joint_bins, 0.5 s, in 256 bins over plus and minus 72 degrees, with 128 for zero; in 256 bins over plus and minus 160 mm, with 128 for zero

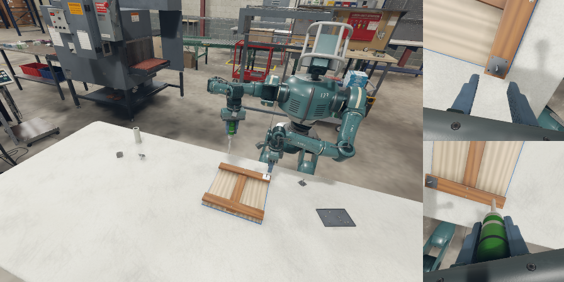R joints 98 71 -81 111 98 -104 11, 400 -340 1058, 0 0 -100, 50 -87 0, 31. L joints 64 -6 -79 85 60 -101 0, 372 -114 874, 3 1 -100, -100 -8 -3, 43. Torso joints 395. Base. Camera 1264 -148 1595, -78 -27 -56, -35 94 4

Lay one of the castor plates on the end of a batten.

128 128 128 128 128 128 128 0 142 132 115 135 130 126 189 129 127 128 128 128
